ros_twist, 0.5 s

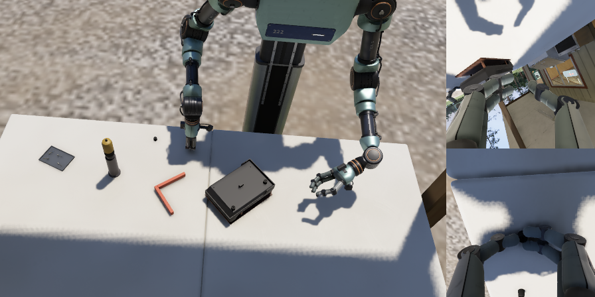R 243 -353 762, 0 -1 -100, 100 0 0, 4, tips 0 -10 128, 12 12 130, -12 10 130. L 501 124 880, 47 -83 -31, 83 29 47, 23, tips 0 21 145, 12 -19 146, -12 -19 146. Base. Camera 1279 -284 2164, -59 4 -81, -4 100 7

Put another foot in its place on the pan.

right_twist: {linear: {x: 0.012, y: 0.012, z: 0.047}, angular: {x: 0.00, y: 0.00, z: -0.12}}
right_gripper: {position: 0.000}
right_thumb: {thumb_x: 0.000, thumb_y: 0.002, thumb_z: 0.000}
right_index: {index_x: 0.000, index_y: 0.000, index_z: 0.000}
right_middle: {middle_x: 0.000, middle_y: 0.000, middle_z: 0.000}
left_twist: {linear: {x: 0.000, y: 0.000, z: 0.000}, angular: {x: 0.00, y: 0.00, z: 0.00}}
left_gripper: {position: 0.023}
left_thumb: {thumb_x: 0.000, thumb_y: 0.000, thumb_z: 0.000}
left_index: {index_x: 0.000, index_y: 0.000, index_z: 0.000}
left_middle: {middle_x: 0.000, middle_y: 0.000, middle_z: 0.000}
cmd_vel: {linear: {x: 0.000, y: 0.000}, angular: {z: 0.000}}
